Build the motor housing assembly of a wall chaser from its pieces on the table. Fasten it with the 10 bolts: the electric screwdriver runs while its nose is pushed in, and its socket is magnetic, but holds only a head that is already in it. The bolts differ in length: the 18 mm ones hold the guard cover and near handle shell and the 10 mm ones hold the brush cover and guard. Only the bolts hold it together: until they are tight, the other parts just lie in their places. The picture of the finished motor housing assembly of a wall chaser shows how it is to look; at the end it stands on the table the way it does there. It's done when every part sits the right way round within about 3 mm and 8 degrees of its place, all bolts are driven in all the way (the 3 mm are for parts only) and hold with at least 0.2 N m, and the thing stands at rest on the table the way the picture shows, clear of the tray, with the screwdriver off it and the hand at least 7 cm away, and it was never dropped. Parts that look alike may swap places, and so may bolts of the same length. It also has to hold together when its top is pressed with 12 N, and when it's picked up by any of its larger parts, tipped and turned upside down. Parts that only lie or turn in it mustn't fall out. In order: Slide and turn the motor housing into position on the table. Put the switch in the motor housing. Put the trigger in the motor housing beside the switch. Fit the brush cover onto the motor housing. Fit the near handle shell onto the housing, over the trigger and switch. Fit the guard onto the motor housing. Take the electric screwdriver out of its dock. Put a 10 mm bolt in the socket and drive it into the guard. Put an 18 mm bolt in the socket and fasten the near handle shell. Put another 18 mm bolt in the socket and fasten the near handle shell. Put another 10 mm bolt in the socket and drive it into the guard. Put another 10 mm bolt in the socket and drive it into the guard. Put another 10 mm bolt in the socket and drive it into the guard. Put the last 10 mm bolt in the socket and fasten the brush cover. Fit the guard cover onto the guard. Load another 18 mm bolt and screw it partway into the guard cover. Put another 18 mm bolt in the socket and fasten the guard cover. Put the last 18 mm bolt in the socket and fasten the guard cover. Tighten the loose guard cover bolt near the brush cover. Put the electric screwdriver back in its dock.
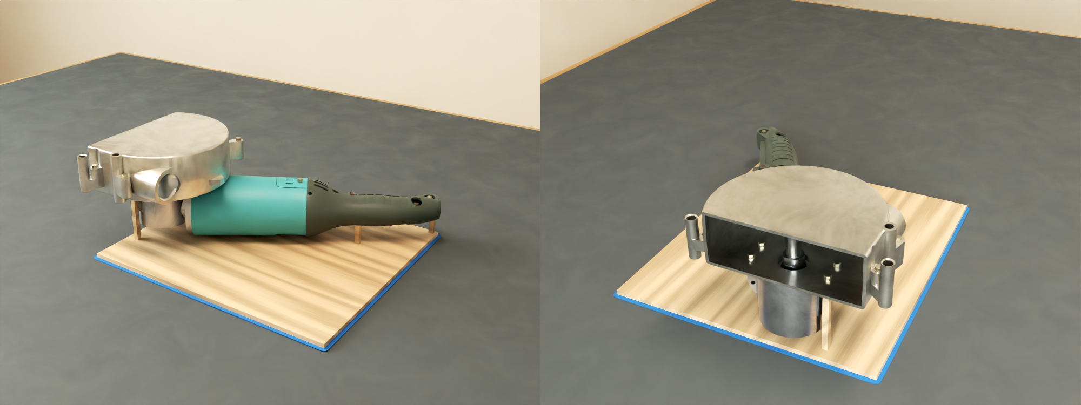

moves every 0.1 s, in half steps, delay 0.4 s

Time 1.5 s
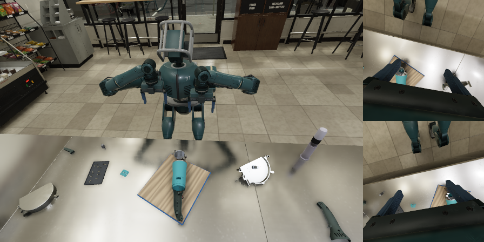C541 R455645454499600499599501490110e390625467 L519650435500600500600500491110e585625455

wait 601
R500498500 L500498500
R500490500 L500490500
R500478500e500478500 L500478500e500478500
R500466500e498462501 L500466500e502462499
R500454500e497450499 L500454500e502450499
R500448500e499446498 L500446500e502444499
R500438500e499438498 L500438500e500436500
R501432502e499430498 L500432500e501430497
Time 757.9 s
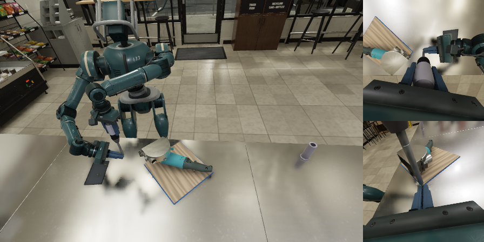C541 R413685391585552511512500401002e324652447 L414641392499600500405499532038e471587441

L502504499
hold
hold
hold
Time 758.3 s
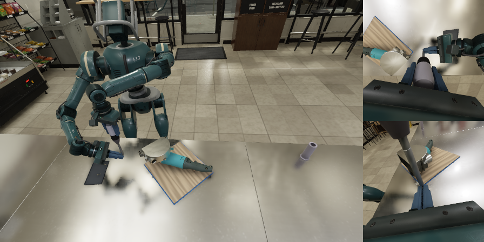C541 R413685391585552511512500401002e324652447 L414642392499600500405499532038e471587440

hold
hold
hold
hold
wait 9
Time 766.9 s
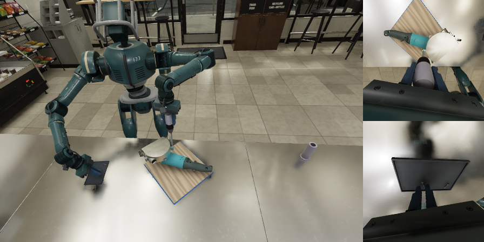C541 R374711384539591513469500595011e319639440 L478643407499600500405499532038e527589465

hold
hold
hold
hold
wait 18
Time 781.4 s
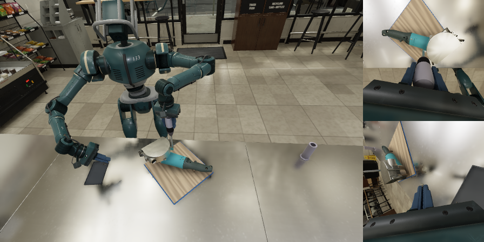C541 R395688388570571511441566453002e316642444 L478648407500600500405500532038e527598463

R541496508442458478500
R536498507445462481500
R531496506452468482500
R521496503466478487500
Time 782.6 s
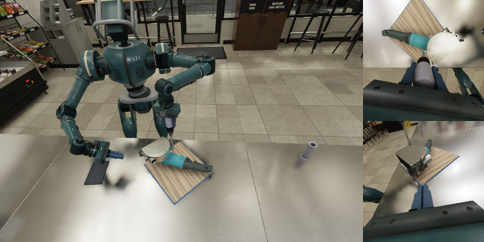C541 R413685391585552509511500401002e324652447 L478648407500600500405500532038e527597463

hold
hold
hold
hold
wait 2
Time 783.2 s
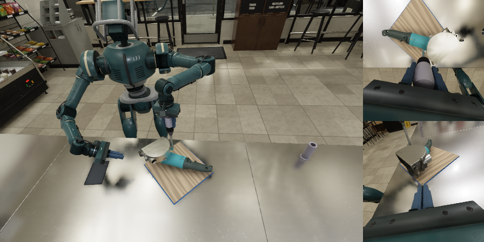C541 R413685391585553509511500401002e324652447 L478648407500600500405500532038e527597463

hold
hold
hold
hold
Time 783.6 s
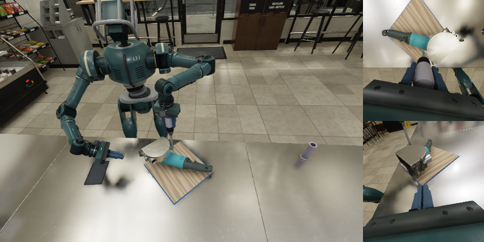C541 R413685391585553509511500401002e324652447 L478648407500600500405500532038e527597463

hold
hold
hold
hold
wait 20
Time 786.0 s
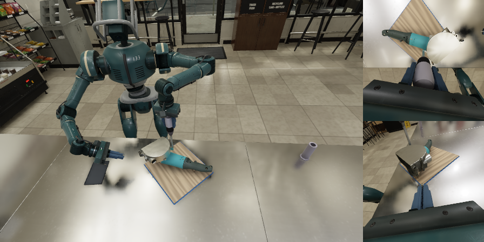C541 R413685391585553509511500401002e324652447 L478648407500600500405500532038e527597463

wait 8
L498494501
L500486500
L500472500
L500456500
L500452500
L500454500
L500468500
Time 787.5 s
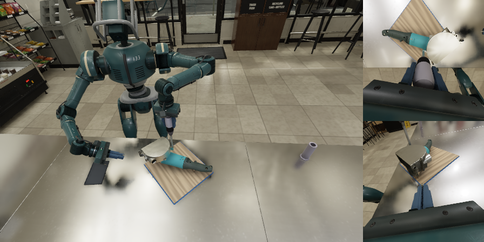C541 R413685391585553509511500401002e324652447 L478647407500600500405500532038e527597463

hold
hold
hold
hold
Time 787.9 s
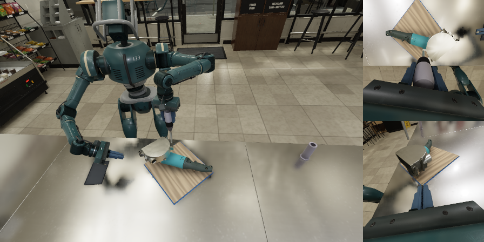C541 R413685391585553509511500401002e324652447 L478638407500600500405500532038e527594463

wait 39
L498494501
L496488500
L487482495
L473474493500504500500
L453470489500508500500
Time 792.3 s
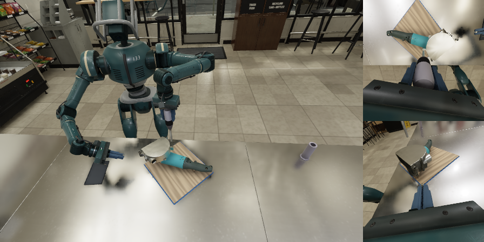C541 R413685391585553509511500401002e324652447 L478637407500600500405500532038e526593463

L430470482500514500500
L412476476500518500500
L399480476500522500500
L394484476500524500500e416482457
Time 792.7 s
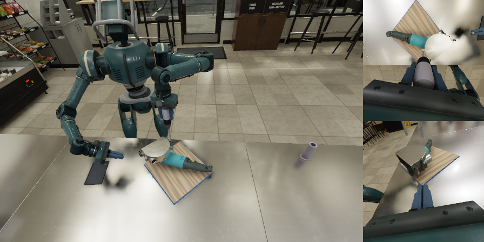C541 R413685391585553509511500401002e324652447 L475633406500600500406500533038e524591461

L392488475498524501500
L391496473498524501500
L390504476498524501500
L395512478500522500500
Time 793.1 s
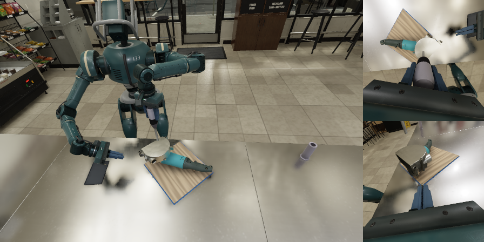C541 R413685391585553509511500401002e324652447 L458629402500600501410499544038e511588452

L405518480500518500500
L421526481500514500500
L442532485498510501500
L462536489
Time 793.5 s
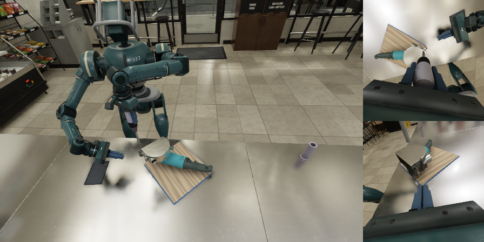C541 R413685391585553509511500401002e323653447 L435628396500600501420500560038e491586444

L478534495
L490528498
L496516500
L498508501
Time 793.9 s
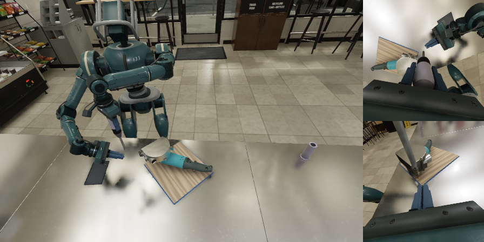C541 R413685391585553509511500401002e323653447 L418633392500600501427500568038e474589440

R500498500 L501502502
hold
hold
L500498500
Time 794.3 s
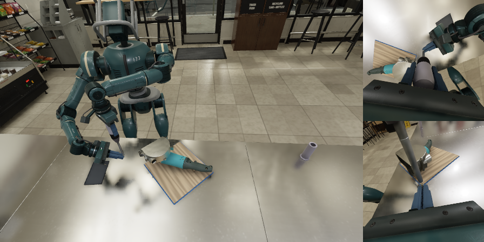C541 R413685391585553509511500401002e323653447 L414640391500600500427500568038e472592439

hold
hold
hold
hold
hold
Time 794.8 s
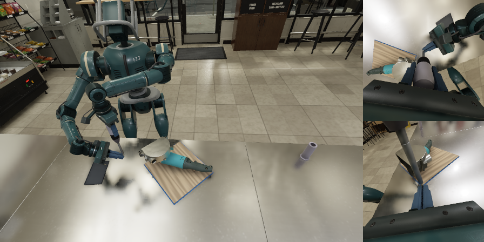C541 R413685391585553509511500401002e323653447 L414640391500600500427500568038e472593439

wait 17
L500498500
L499500498
L499502498
L500502500
L500502500
L500502500
L500502500
L499502503
L501502502
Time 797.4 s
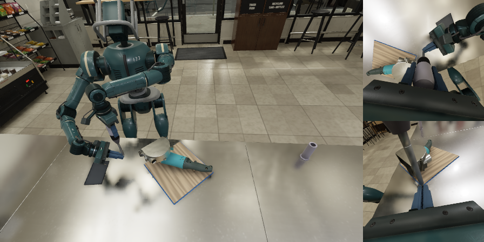C541 R413685391585553509511500401002e323653447 L414641391500600500427500568038e471593439

L500502500
L500500500
hold
hold
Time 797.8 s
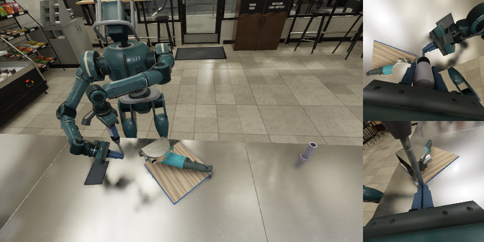C541 R413685391585553509511500401002e323653447 L414642391500600500427500568038e472594439

hold
hold
hold
hold
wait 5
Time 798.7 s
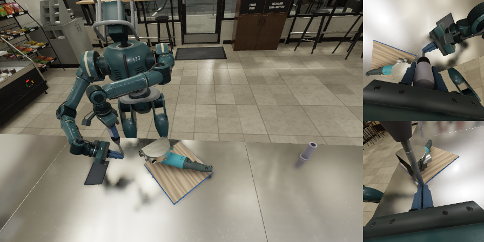C541 R413685391585553509511500401002e323653447 L414642391500600500427500568038e472594439

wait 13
R501502502498500501514
R501502502498500501510
hold
hold
R497498499
R493494499
R488490499
R477486497502500499500 L500492500
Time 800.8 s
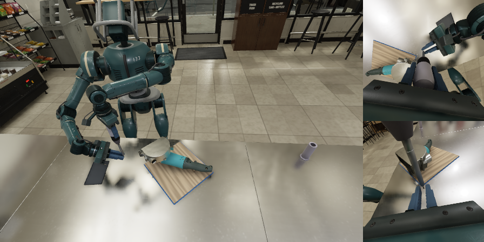C541 R413685391584553509511499401012e323653447 L414642391500600500427500568038e472594439

R466482498504502500500 L500488500
R460478499513508505500 L500480500
R459480501526516508500 L503474501
R461486502539526513500 L510466502
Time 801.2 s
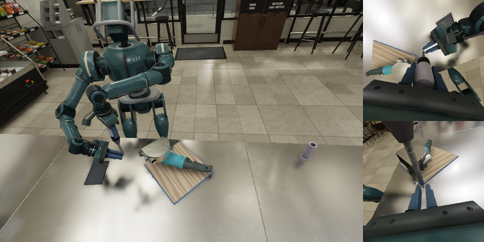C541 R411684391584553509511499401012e322652447 L414642391500600500427500568038e472594439

R465492505549532515500 L520464500
R469496505554538517500 L536468497
R470502507557542520500 L553474496
R472504506557546520500 L573484495
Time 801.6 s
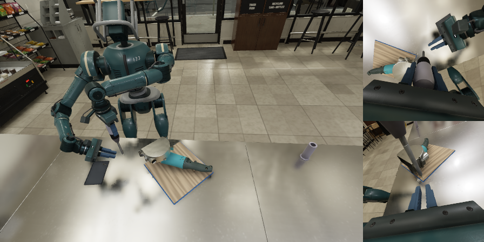C541 R403680390583555509502513401012e317649448 L415638391500600500427500568038e471592439

R473506508557546520500 L581496494
R471508509555548519500 L582508496
R471510509553550520500 L573518497
R472514511553552520500 L556526498
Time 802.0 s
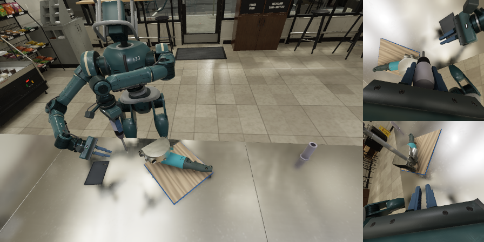C541 R396680392578562509471548418012e312644449 L423633391500600500427500568038e477589440

R474514510550554519500 L537532499
R476516509548554518500 L520532500
R476518509548556518500 L509528500
R476520511546558519500 L502516499
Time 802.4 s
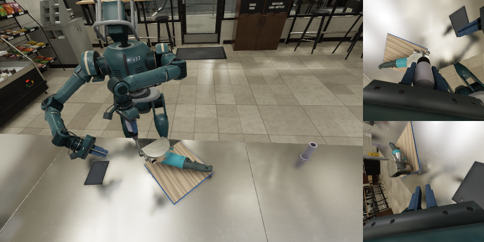C541 R390681394571570509439567458012e308640450 L440635390500600500427500568038e491590442

R478520510543560518500 L500508500
R480520509541560517500 L500502500
R482522508541562517500
R482522508540564515500
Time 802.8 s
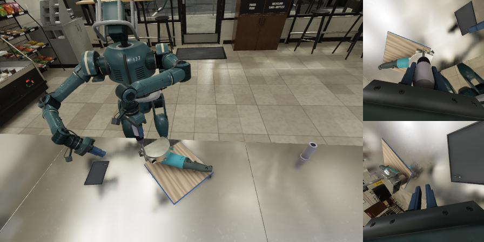C541 R385685396564576507424564510012e305637451 L444642390500600500427500568038e496594443

R483524510538566516500
R484524509535566515500
R488526508534566513503
R487528506532568512500
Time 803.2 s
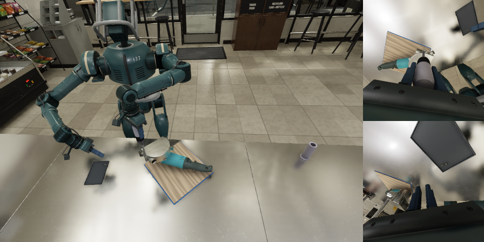C541 R381689397557582503433544560012e303635452 L444643389500600500427500568038e496595443

R489530505529566511496
R491532504526558508500
R493538503520548506500
R494542501513534505500
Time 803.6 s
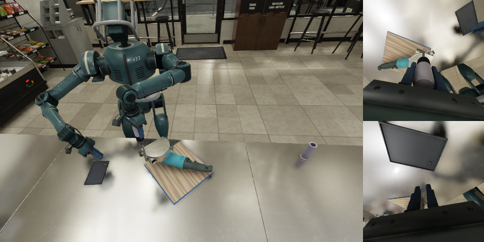C541 R378695399549587499467519593015e301634453 L444643389500600500427500568038e496595443

R496546502506518504500
R496542502503508501500
R499532503
R498520501
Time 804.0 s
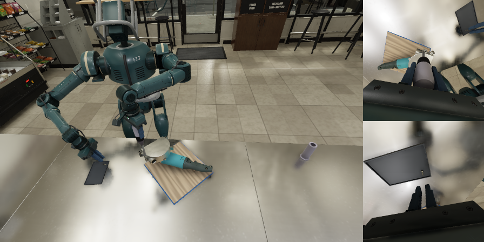C541 R376702399542591496505502600011e302636454 L444643389500600500427500568038e496595443

R501512502
hold
hold
hold
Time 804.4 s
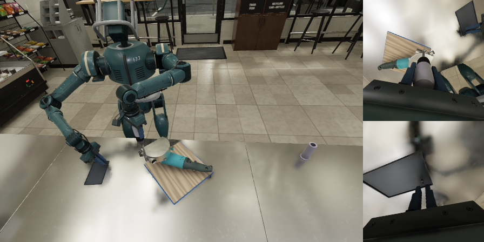C541 R376710400541591496511500599011e303639454 L444643389500600500427500568038e496595443

hold
hold
hold
hold
hold
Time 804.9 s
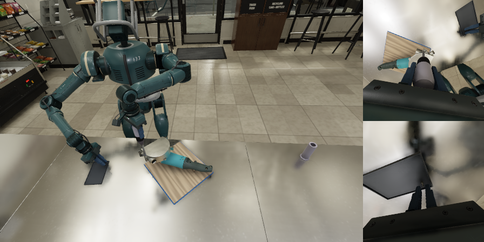C541 R376711400541591496511500599011e304639454 L444643389500600500427500568038e496595443

hold
hold
hold
hold
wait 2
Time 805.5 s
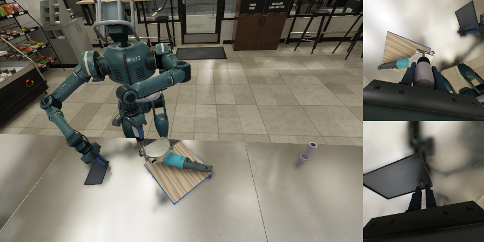C541 R376711400541591495511500599011e304639454 L444643389500600500427500568038e496595443

hold
hold
hold
hold
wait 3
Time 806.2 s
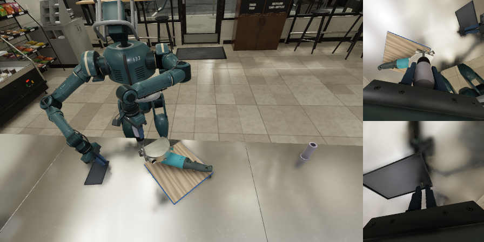C541 R376711400541591495511500599011e304639454 L444643389500600500427500568038e496595443

hold
hold
hold
hold
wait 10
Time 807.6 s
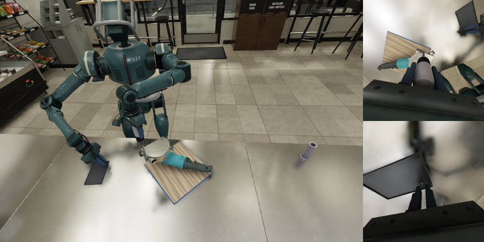C541 R376711400541591495511500599011e304639454 L444643389500600500427500568038e496595443

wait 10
L498498501
R500502500 L497498499
R500506500 L496500500
R500510500 L498502501
R500510500 L500504500
R500506500
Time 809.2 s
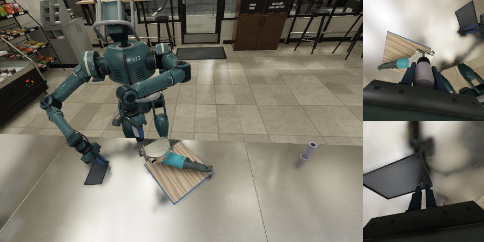C541 R376711400541591495511500599011e304639454 L444643389500600500427500568038e496595443

R500504500 L500502500
L498502501
R498502501500500500497 L500502500
L500500500
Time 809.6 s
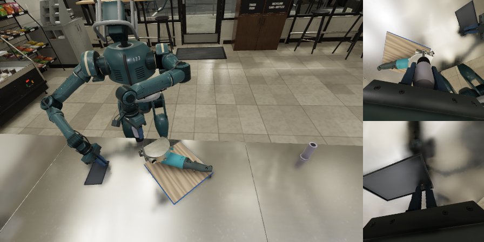C541 R376713400541591495511500599011e304640454 L443644389500600500427500568038e495595443

R499502503500500500497
hold
R500502500
hold
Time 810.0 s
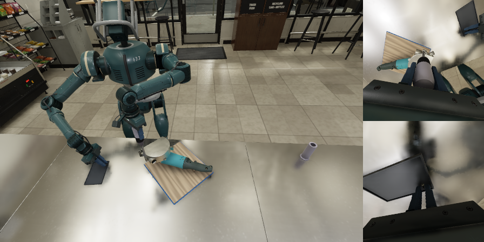C541 R376713400542591495511500599007e304640454 L443645389500600500427500568038e495596443

R500502500500500500497
hold
hold
R500502500500500500504e504518509 Le499510498
